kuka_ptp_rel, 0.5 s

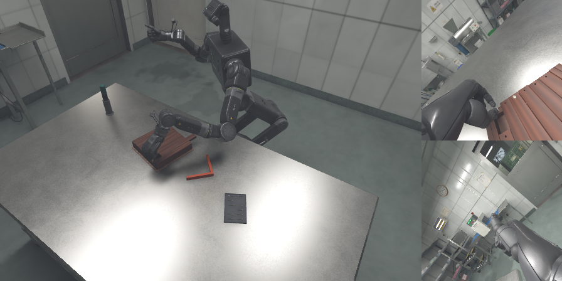R joints 8 47 24 144 11 -65 130, 470 -382 313, 94 34 2, 34 -94 0, 0, tips 54 100 78, 23 46 56, 5 44 53, -13 42 46, -29 43 49. L joints 44 46 -8 91 31 -87 28, 574 470 64, 0 0 -100, -90 -44 0, 0, tips 15 -39 123, 16 -56 124, 7 -44 72, -10 -40 64, -21 -40 58. Torso joints 187. Base. Camera 576 1463 1059, -21 -70 -68, -96 28 1

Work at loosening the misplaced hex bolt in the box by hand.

L: PTP_REL {A1 -0.36, A2 -0.02, A3 0.06, A4 -0.10, A5 -0.06, A6 0.40, A7 0.00}
L: GRIP(5.3)
L: SET_thumb({thumb_x -1.3, thumb_y 10.1, thumb_z 3.2})
L: SET_index({index_x -1.9, index_y -7.3, index_z 3.3})
L: SET_middle({middle_x 0.0, middle_y -0.1, middle_z 2.6})
L: SET_ring({ring_x 0.1, ring_y 0.1, ring_z 3.2})
L: SET_little({little_x -0.1, little_y 0.0, little_z 2.5})
